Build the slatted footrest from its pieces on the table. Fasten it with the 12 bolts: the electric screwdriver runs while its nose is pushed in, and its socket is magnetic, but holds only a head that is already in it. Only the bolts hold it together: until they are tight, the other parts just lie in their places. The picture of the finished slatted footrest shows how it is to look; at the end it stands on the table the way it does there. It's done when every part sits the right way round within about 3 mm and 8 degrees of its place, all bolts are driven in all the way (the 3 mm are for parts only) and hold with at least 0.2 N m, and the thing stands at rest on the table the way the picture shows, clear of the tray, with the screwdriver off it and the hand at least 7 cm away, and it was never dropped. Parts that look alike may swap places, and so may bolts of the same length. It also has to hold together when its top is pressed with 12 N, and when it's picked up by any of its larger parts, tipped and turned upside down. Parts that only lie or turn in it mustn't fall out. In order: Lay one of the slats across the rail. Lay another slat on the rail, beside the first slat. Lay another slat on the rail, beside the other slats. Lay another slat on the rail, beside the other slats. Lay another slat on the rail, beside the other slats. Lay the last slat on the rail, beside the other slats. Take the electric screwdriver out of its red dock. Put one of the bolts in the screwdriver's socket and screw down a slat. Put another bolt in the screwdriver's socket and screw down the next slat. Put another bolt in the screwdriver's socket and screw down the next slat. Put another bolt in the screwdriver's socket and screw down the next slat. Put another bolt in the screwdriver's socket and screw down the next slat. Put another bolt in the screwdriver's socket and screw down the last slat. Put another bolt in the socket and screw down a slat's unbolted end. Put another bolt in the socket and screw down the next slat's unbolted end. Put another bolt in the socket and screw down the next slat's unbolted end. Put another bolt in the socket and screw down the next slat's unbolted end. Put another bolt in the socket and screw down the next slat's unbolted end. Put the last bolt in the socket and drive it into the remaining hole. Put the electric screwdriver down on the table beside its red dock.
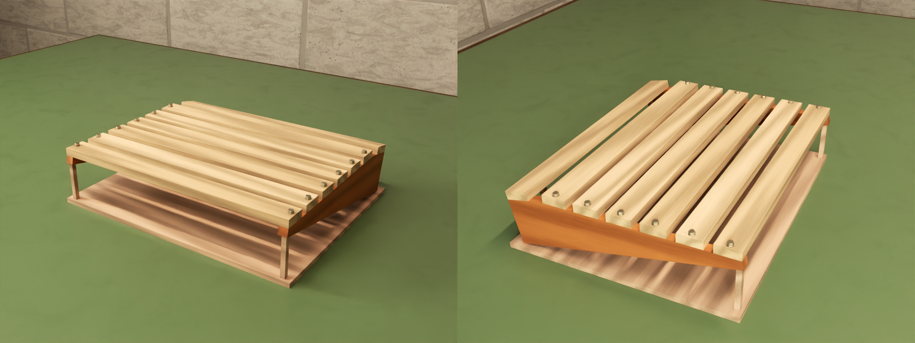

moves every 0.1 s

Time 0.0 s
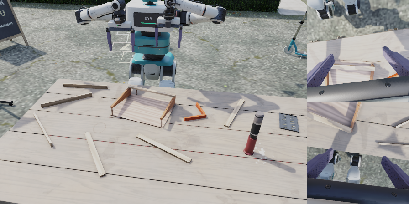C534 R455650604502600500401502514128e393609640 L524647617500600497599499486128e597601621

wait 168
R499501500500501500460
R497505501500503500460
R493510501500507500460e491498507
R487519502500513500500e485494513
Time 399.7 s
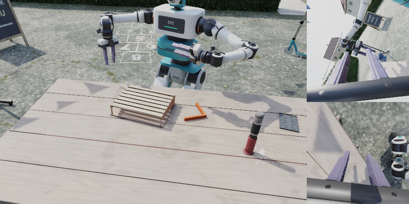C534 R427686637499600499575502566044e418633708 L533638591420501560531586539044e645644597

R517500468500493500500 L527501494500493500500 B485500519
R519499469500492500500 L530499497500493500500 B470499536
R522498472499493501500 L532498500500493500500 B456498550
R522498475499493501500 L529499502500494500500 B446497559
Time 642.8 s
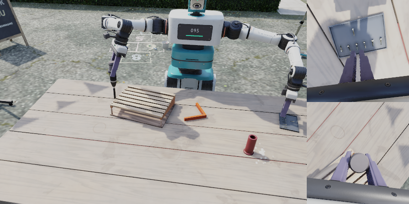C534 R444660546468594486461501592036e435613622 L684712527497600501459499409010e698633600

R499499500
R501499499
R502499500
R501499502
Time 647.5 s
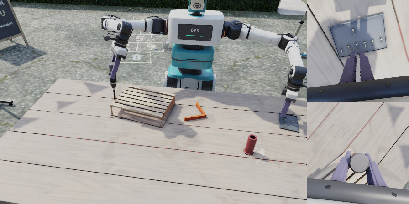C534 R444662546468594485461502592036e435614624 L685713527497600501459499409010e698633600

hold
hold
hold
hold
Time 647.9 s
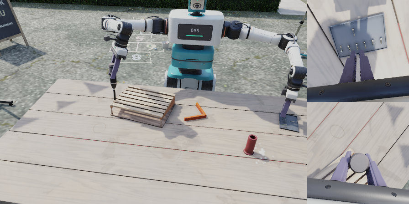C534 R444663546468594485461501592036e435614623 L684712527497600501459499409010e698633600

hold
R500505500e499516497
hold
R499506500 L501503499500501500500
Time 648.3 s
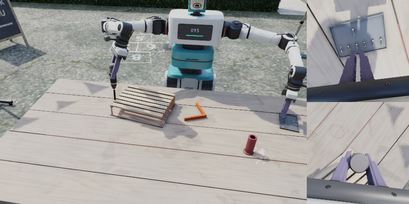C534 R444663546468594485461501592036e435618622 L685713527497600500458499409010e698633600

L502507499500502500500
L503510499500503500500
R500505500 L503512499500503499500
L502511499500502499500
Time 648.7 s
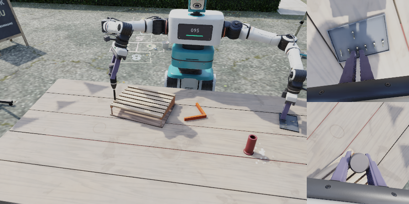C534 R444663546468593485461501592036e435618622 L686717527497600501455499411010e698634599

L501509499
L500506500
R500505500 L500505500
hold
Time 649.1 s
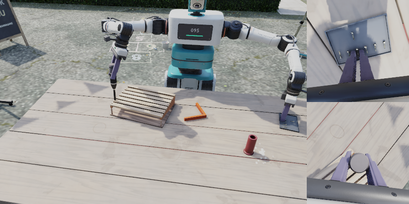C534 R444663546468593485461501592036e435618622 L686719527497600501454499411010e698635598

R500506500
L500502500500500500491
hold
hold
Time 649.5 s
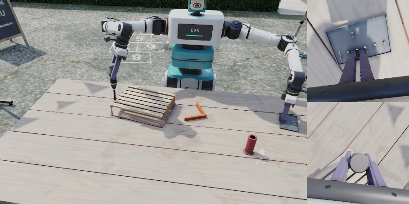C534 R444663546468593485461501592036e435618622 L686719527497600500454499411010e698635598

hold
hold
hold
hold
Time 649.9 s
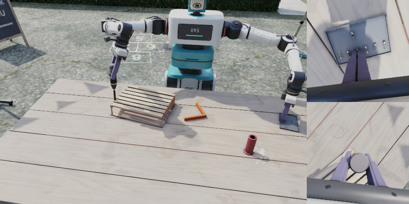C534 R444664546468593485461501592036e435618622 L686719527497600500454499411002e698635599

hold
R500505500
hold
hold
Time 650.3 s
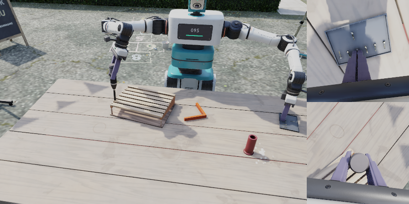C534 R444664546468593485461501592036e435618622 L686719527497600500454499411002e698635599

R500505500
R500506500
L500501500
L500496500
